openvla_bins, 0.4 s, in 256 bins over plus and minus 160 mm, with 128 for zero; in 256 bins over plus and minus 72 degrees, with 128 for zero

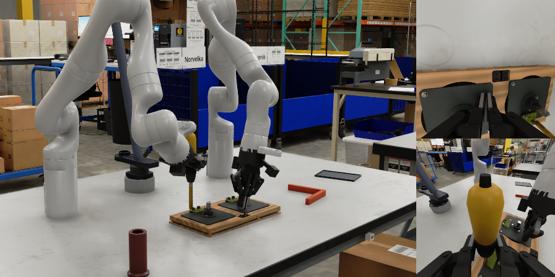R -50 73 1561, 22 31 92, 97 5 -25, 30. L 100 176 1623, -19 98 -1, -68 -14 -72, 4. Camera 1275, 1 -98 -18

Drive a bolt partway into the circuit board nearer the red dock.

127 130 130 128 128 128 0 128 128 128 128 128 128 22
